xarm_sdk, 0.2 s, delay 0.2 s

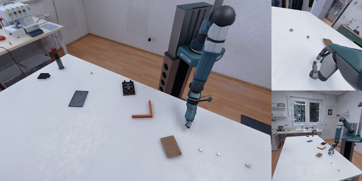R 428 -306 13, 17 11 -98, 54 -84 0, 13, tips 18 27 106, 18 67 108, 6 43 74. Base. Camera 709 -822 780, -63 31 -71, 43 90 2
arm.set_servo_cartesian([428.4, -305.9, 12.9, 179.9, -11.5, 32.6])
arm.set_gripper_position(117)
arm.move_thumb(17.6, 27.1, 106.4)
arm.move_index(17.7, 67.1, 108.0)
arm.move_middle(6.0, 43.4, 74.3)
base.move(0.0, 0.0, 0.0)

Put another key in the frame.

arm.set_servo_cartesian([430.6, -309.2, 2.4, 179.9, -11.5, 32.6])
arm.set_gripper_position(116)
arm.move_thumb(17.5, 27.0, 106.4)
arm.move_index(17.9, 66.6, 107.9)
arm.move_middle(5.7, 43.5, 73.8)
